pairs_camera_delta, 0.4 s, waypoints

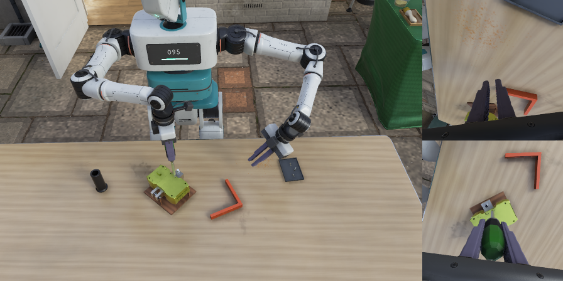R -145 44 1235, 3 67 74, 23 72 -66, 32. L 169 82 1382, -56 57 60, 50 81 -30, 14. Base. Camera 1173, -3 -67 -75

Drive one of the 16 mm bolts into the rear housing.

R: position x=+0 y=-1 z=-1 rotation rx=+0.1 ry=+0.3 rz=+0.3 grip=-32 | L: position x=+99 y=+6 z=+14 rotation rx=+6.8 ry=+6.0 rz=-23.7 | base forward=+0 left=+0 turn_left=+0.0
